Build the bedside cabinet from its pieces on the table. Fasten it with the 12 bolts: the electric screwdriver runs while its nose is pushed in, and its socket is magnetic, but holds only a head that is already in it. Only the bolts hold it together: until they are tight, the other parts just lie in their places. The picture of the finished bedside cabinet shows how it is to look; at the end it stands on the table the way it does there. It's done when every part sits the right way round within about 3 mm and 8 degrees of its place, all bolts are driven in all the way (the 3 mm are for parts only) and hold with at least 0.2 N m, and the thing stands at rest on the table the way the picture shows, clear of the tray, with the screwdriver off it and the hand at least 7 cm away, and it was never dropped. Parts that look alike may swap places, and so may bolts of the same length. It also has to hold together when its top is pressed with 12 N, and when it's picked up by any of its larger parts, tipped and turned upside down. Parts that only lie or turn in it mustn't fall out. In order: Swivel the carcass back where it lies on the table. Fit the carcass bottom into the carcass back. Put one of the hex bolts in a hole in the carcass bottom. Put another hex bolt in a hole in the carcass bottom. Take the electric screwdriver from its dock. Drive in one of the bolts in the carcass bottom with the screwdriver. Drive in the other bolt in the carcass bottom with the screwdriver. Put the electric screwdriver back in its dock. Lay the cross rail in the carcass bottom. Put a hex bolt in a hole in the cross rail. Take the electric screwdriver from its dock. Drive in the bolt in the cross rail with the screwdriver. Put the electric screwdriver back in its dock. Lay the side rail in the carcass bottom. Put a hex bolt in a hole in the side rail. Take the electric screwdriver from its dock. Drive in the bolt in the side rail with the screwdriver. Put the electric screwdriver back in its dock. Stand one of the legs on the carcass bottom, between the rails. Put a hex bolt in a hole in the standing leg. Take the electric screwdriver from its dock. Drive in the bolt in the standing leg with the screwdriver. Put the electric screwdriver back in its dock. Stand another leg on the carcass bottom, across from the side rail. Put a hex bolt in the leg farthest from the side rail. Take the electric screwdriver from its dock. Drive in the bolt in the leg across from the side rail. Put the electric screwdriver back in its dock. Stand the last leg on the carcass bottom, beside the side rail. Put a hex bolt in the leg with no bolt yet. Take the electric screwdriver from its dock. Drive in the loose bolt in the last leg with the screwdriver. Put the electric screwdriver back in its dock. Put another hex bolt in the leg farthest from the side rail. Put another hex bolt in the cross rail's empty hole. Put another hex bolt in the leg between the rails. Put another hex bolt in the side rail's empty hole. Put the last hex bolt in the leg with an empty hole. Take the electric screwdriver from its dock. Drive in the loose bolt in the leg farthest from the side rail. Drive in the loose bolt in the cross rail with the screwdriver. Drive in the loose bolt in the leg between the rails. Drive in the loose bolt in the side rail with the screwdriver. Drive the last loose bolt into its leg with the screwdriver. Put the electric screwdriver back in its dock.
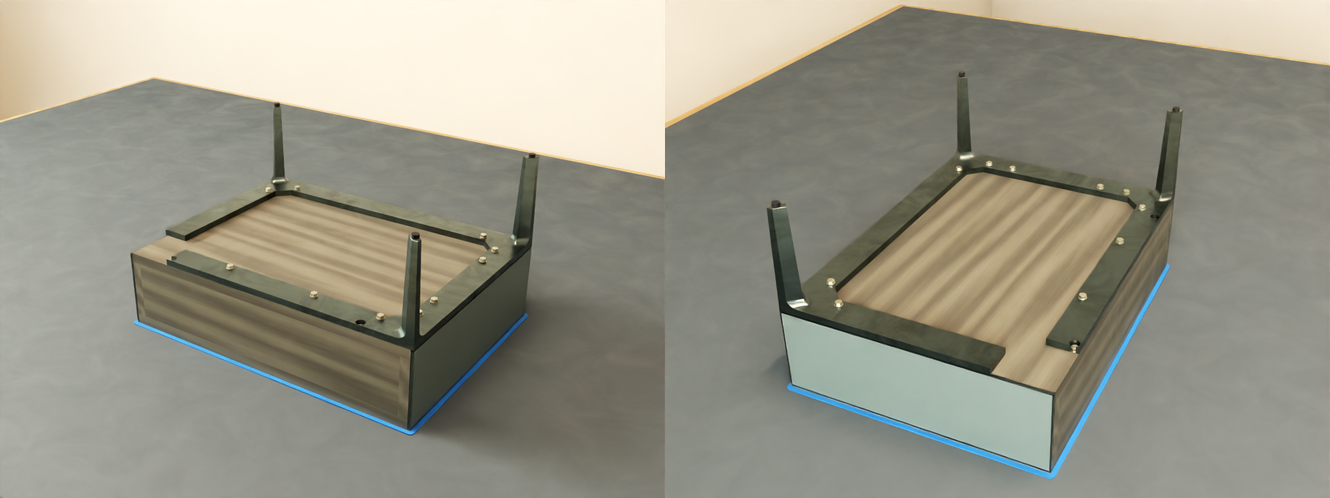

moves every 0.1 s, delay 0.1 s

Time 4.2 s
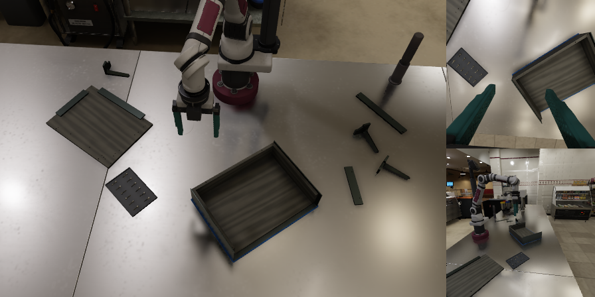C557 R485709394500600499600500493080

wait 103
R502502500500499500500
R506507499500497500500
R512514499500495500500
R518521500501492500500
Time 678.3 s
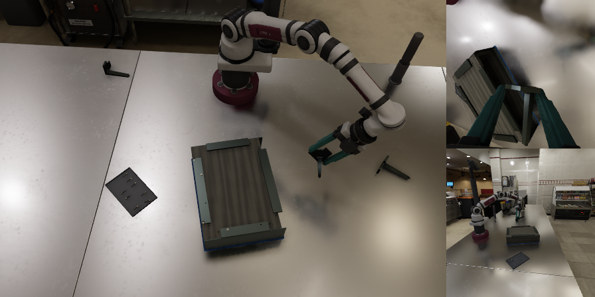C557 R565745398443582505570552451047

R467496479487510511500
R468495477487509510500
R469495477486509510500
R469495479486509510500
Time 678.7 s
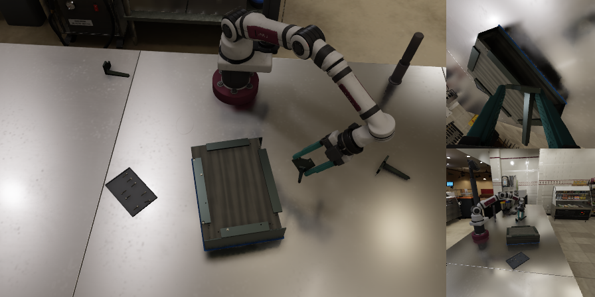C557 R554743390433574501556551435047

R468495481486509510500
R468495482486508510500
R467497483485508510500
R468499483485508510500
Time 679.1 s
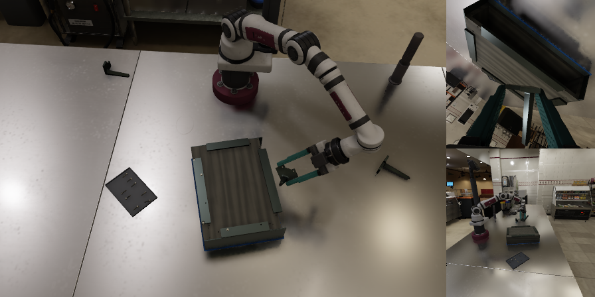C557 R539741381422563496538542417047

R468501484485508510500
R469504484485507509500
R469507485485506509500
R470509485484506509500
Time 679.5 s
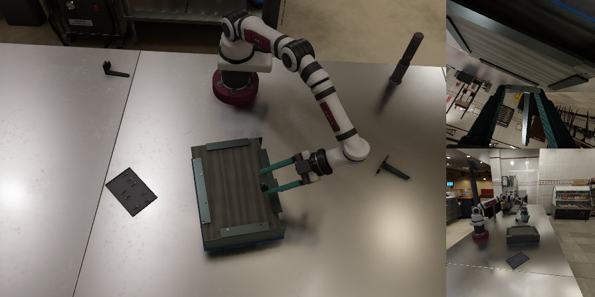C557 R526741374414551493523527406047

R471512486484506509500
R473515488485505509500
R477518490488503507500
R482520492491502505500
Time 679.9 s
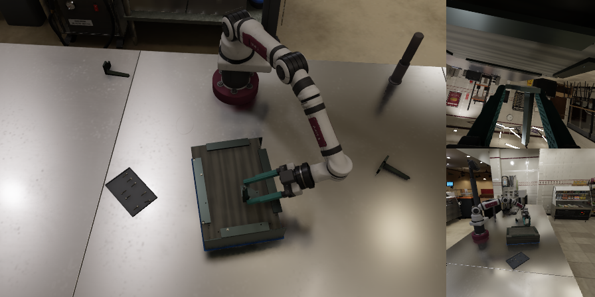C557 R515746370409539491514510401047

R489521495494502503500
R495519498497501502500
R499515499498500501500
R500511498
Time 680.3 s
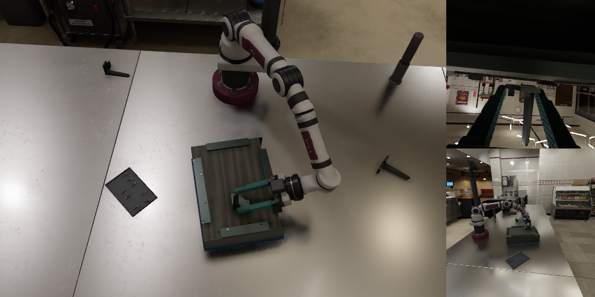C557 R510754367406533491510502401047

R500507499
R500504500
hold
hold
